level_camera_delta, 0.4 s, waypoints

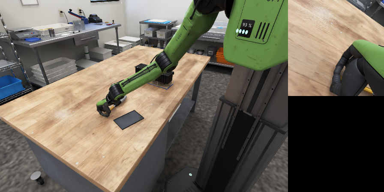R -237 606 729, -4 100 -3, -82 -1 57, 0, tips 17 38 106, 20 51 108, 7 44 65, -10 42 58. Base. Camera 606, 0 54 84, 100 0 0

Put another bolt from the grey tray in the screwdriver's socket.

R498500503498502503500t500503498i500497497m500500500r500500500 B500500500
